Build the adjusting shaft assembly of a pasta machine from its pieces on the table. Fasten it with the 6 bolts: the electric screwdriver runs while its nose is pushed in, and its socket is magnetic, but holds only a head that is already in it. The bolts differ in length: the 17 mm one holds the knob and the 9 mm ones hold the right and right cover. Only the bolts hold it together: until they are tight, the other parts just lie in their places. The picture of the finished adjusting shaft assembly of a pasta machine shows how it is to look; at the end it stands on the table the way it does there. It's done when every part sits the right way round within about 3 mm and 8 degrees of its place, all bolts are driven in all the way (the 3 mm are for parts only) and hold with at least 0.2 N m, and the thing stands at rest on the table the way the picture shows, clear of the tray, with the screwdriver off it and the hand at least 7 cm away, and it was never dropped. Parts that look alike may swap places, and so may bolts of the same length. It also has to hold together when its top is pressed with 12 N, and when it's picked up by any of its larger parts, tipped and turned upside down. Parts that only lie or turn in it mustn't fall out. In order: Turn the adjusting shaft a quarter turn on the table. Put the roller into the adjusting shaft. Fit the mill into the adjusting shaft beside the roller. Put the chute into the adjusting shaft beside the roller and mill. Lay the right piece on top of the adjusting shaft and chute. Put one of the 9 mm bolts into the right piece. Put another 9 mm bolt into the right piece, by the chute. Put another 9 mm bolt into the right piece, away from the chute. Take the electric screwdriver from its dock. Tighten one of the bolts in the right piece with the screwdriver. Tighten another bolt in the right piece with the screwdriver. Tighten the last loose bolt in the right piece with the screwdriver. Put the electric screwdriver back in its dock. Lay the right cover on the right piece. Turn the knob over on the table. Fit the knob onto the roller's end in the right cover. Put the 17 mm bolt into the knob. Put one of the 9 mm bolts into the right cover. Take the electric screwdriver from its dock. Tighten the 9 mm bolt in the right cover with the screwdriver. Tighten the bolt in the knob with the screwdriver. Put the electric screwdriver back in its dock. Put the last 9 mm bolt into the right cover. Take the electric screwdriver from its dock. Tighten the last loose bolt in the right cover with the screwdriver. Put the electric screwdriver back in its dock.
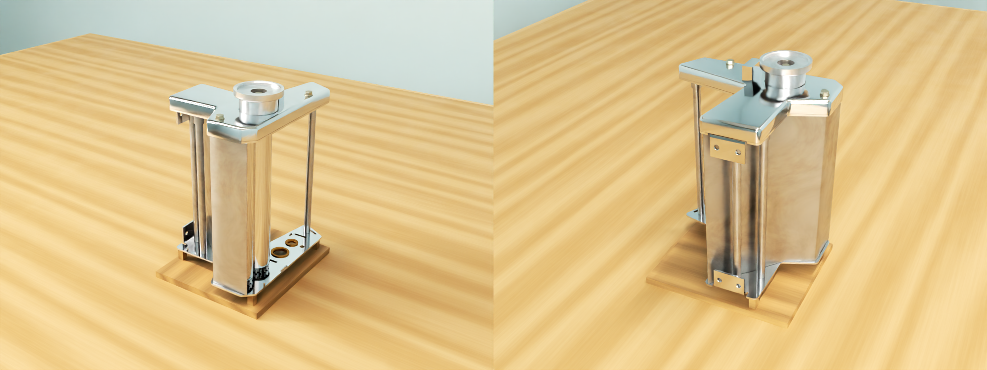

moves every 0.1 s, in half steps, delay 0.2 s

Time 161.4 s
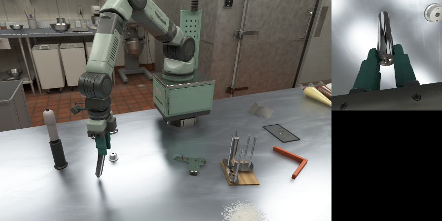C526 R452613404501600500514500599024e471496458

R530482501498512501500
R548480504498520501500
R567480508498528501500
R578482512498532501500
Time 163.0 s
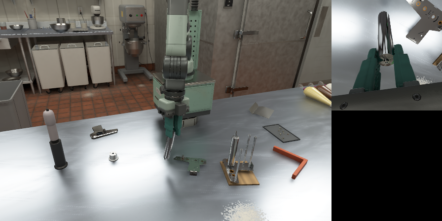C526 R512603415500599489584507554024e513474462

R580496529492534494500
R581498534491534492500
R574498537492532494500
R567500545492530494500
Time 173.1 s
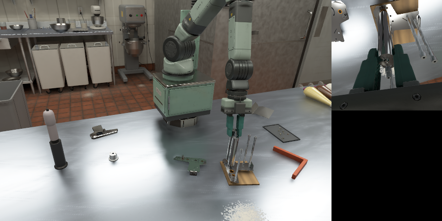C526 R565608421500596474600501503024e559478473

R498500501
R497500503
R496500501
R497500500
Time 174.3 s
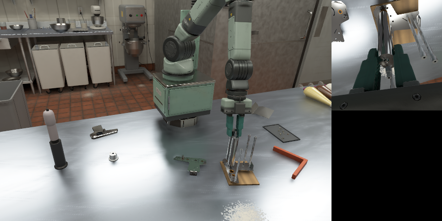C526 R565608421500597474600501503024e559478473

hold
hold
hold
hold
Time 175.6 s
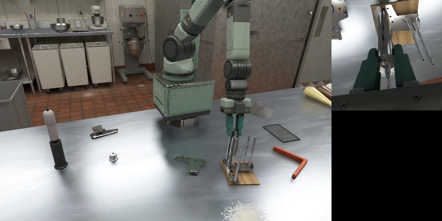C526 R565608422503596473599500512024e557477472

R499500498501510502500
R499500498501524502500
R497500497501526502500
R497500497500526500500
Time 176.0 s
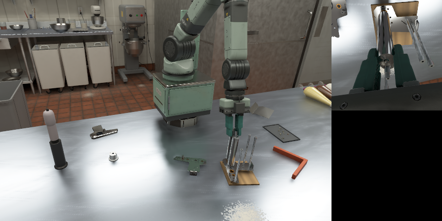C526 R565608422504596473599500514024e554477470

R499500496498528501500
R499498496498530501500
R500500497498528501500
R502500499497512500500
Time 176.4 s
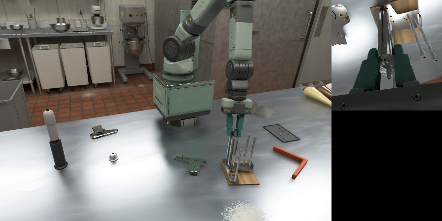C526 R565608421498597474600501494024e560478474

R503500500497490500500
R501498502499476498500
R501498504499474498500
R500498503499480498500
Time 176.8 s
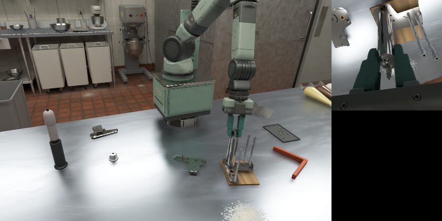C526 R565608421497596474600501491024e564479476

R499498498
hold
R499498498
hold
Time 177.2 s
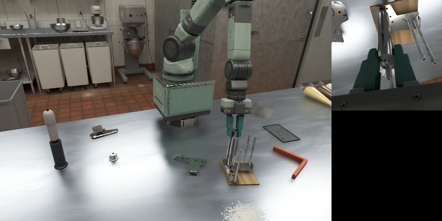C526 R565608421501596473600500503024e558478473

hold
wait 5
R499500498
R499504498
R500506500
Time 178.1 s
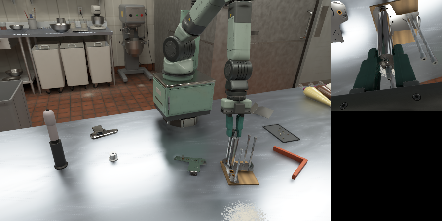C526 R565608421501596473600500503024e558478472

R500504500
R500504500
R500504500
R500504500
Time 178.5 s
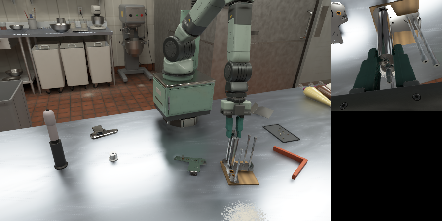C526 R565610421501596473600500503024e558479471

R500504500
R500498500
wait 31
R500500500500500500515
R500500500500500500512
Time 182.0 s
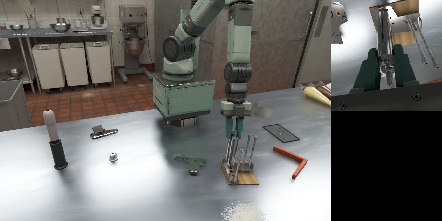C526 R565610421501596473600500503024e559479471

hold
hold
hold
R498500501504500502500
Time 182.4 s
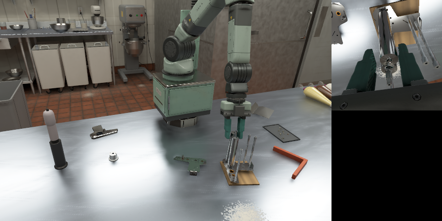C526 R565610421501596473600500503036e559479471

R498500501508500501500
R501498502514500501500
R501498502518500500500
R500498500523500499500
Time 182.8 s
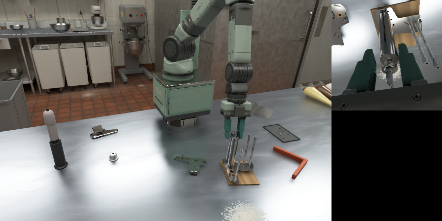C526 R565610421500597477600501503036e559479470

R498498494524500501500
R501500489520498502500
R501500483516498500500
R502500480510500499500
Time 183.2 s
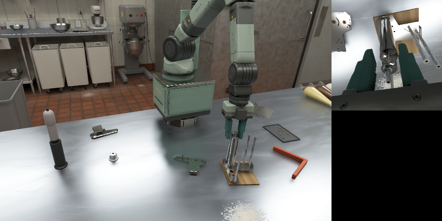C526 R565610421500600493600501503036e557481467

R499500480
R500500484
R500500487
R500500494
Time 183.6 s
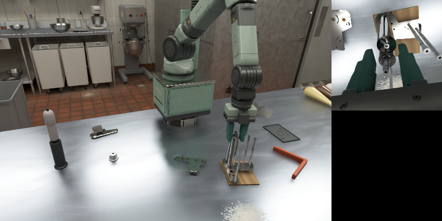C526 R565610417500600500600500503036e557484463

hold
R500500500500500500488
hold
hold
hold
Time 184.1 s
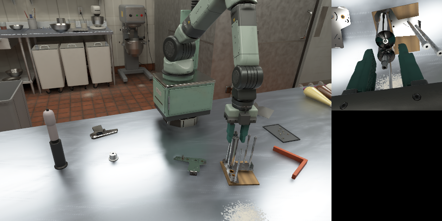C526 R565610416500600499600500503036e557484463

R500500500500500500497
hold
hold
R500500500500500500496
R500500500500500500509
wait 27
R500500500500500500516
hold
hold
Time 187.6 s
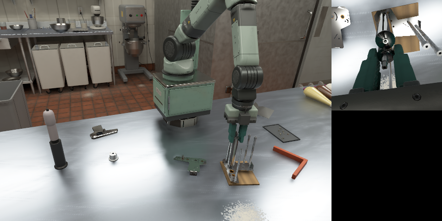C526 R565610416500600499600500503024e557484462

hold
hold
hold
R500500503
R501500507501500502500
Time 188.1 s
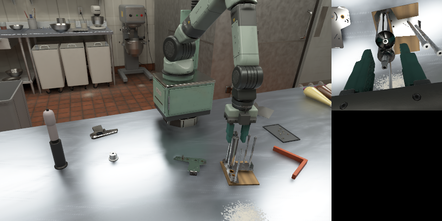C526 R565610416500600499600500503040e557484462

R502500514
R502500521500502503500
R502500524501508504500
R504500523501516504500
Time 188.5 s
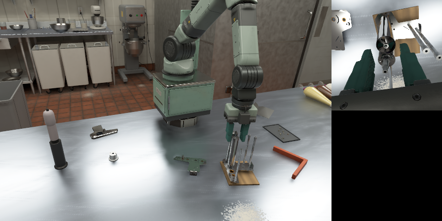C526 R566610418499600500600501503040e557484463

R503502519501522502500
R503500513500530500500
R502500509498534501500
R504500507498536501500
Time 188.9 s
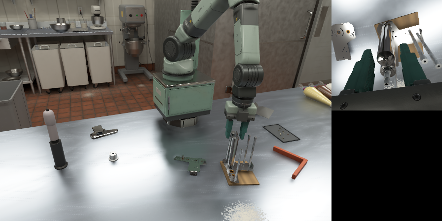C526 R566610422497600501599503490040e560483466

R504500505500538500500
R504498505500538500500
R502500506498534501500
R502500506498530501500
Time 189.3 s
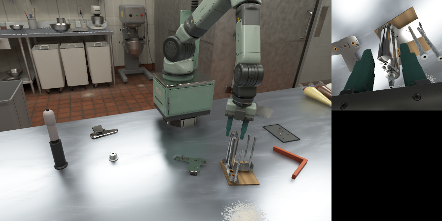C526 R567610424497600501593504463040e563483469

R503500503499524498500
R501500502500516500500
R500500500500510500500
hold
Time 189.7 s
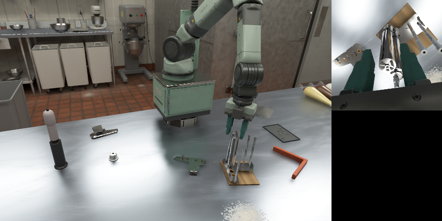C526 R567610425497600501583503445040e565484471

R500500500
R500500500500500500481
hold
R500500500
hold
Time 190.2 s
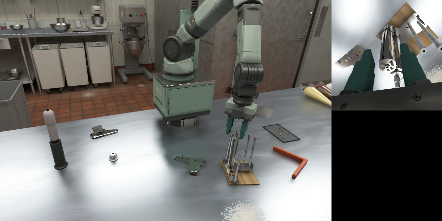C526 R567610425496600501582503442040e566484471

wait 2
R500500500500498500500
R500500500500494500500
R500500500500490500500
R499500498500484500500
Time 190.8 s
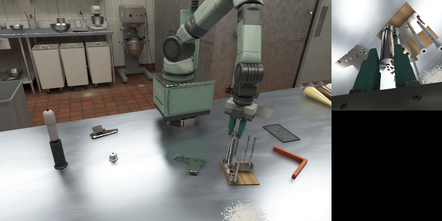C526 R567610425496600501582504443024e566484471

R497500500500476500500
R496500498500468497500
R496500498500462497497
R496500498500462500500
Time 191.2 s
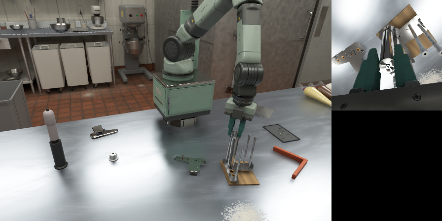C526 R567610425496600501588504453024e564483470

R496500498500462500500
R496500498500460500500
R496498498500462500500
R496498498500462500500
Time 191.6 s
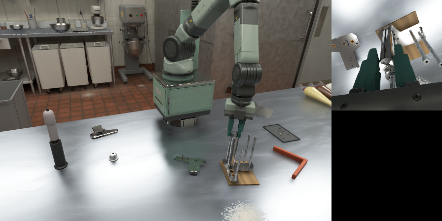C526 R566610425497600501598503479024e561482468

R496498498500460497500
R496498501502462499500
R496498501500462500500
R496498501500462500500
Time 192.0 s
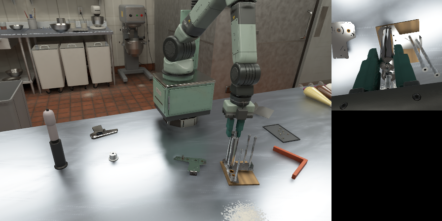C526 R566610424499600500600501508024e557481466

R496498501500462500500
R496498501500462500500
R496498501500462500500
R496502501500466500500
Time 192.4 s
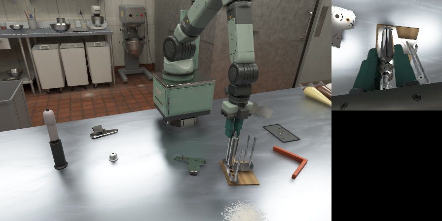C526 R565610425499600500593501536024e553480465

R496498501498470501500
R497498503498480501500
R497498500500488500500
R499500498501494502500
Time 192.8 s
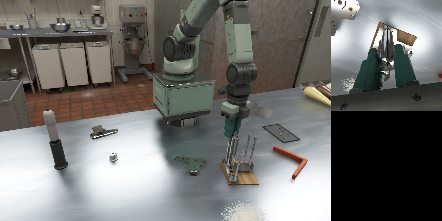C526 R564609425500600499581500558024e550480463

hold
hold
hold
hold
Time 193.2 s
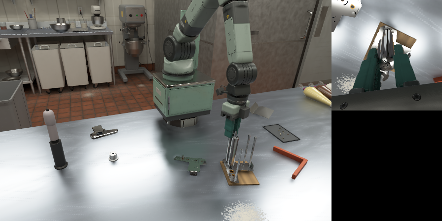C526 R564609425500600500578500563024e549480463

hold
hold
hold
hold
hold
hold
hold
hold
hold
hold
hold
hold
hold
hold
hold
hold
hold
hold
hold
hold
hold
hold
hold
R500500500
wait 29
R502500499
hold
R503500497
hold
hold
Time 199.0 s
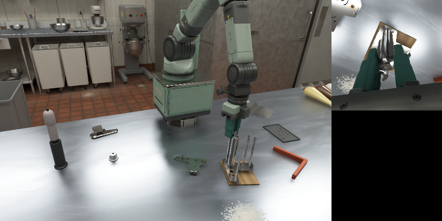C526 R564609425500600500578500563024e550480463

hold
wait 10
R500502500500500500512
hold
hold
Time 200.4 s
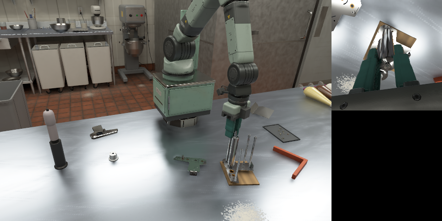C526 R564609425499600500578500563024e550480463

hold
hold
R499500498500504500500
R499500498499512498500
R500500497499520498500
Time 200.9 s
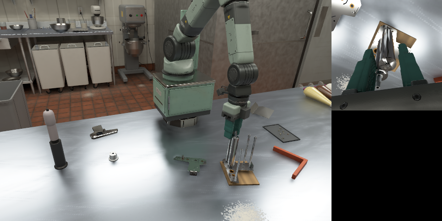C526 R564610425499600500578500563036e550480463

R503500497500526500500
R505500496500532500500
R503500495500536500500
R502500496500538500500
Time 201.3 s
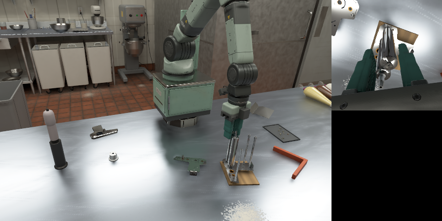C526 R565610424500600499586500551036e551480463

R502500496500538500500
R502500493500536500500
R501500489500532500500
R503500485500526500500
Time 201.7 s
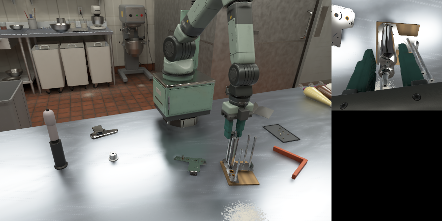C526 R565610423500600499597500526036e554481464

R502502480500520500500
R501502476500510500500
R501500476500504500500
R500498482
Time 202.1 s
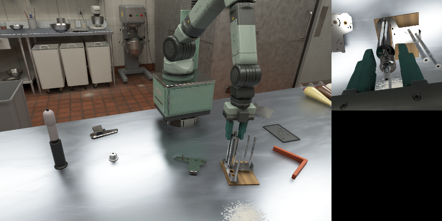C526 R565610420499600500600501505036e556483464

R500498487
hold
hold
R500500500500500500487
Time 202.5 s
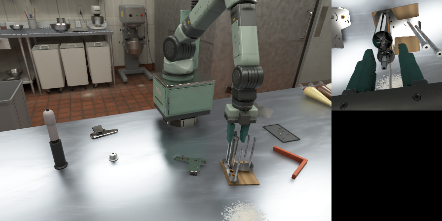C526 R566610416499600500600501504036e556484462

hold
hold
hold
hold
hold
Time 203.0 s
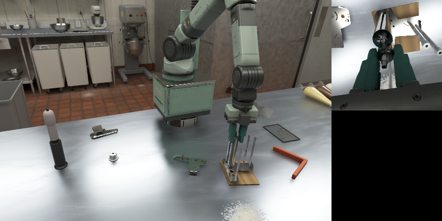C526 R565610415499600500600501503024e556484462

hold
hold
hold
hold
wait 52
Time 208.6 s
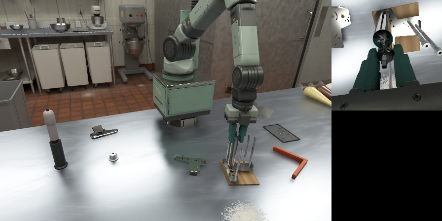C526 R565610415499600500600501504024e556484462

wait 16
R500500500500500500512
hold
hold
hold
R501500502
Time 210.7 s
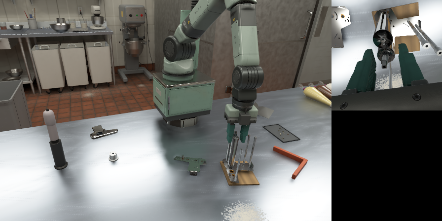C526 R565610415499600500600501504036e556484462

R500500506e507500505
R500500513
R500500518500502500500
R501500523501506502500
R502500524501514502500
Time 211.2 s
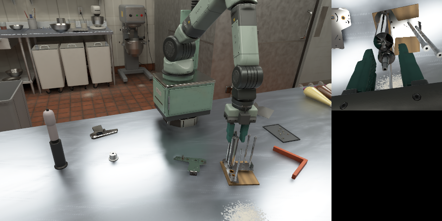C526 R565610417499600500600501503036e557484463

R501500523500520500500
R503500516500528500500
R503500510500534500500
R502500509500536500500
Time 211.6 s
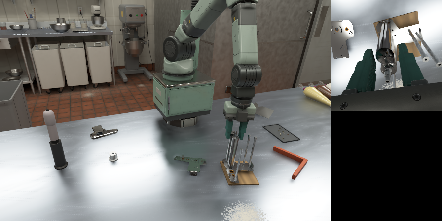C526 R566610422499600500600501494036e558482466

R501500507500538500500
R502500506500538500500
R502500506500536500500
R502500506500532500500
